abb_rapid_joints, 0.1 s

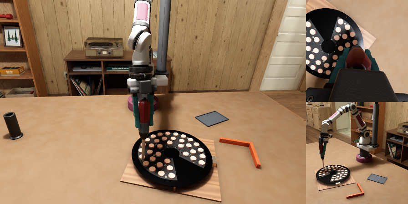R joints 9 23 100 -6 50 -37, 453 -51 189, 26 4 -97, 18 -98 0, 32. Camera 951 -117 520, -88 16 -46, 16 99 4
MoveAbsJ [9.0,23.2,100.3,-5.8,49.5,-36.7], vmax, fine, tool0;
g_MoveTo 32.0;

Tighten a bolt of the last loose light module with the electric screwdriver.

MoveAbsJ [9.2,23.8,98.1,-7.2,51.3,-34.7], vmax, fine, tool0;
g_MoveTo 19.8;
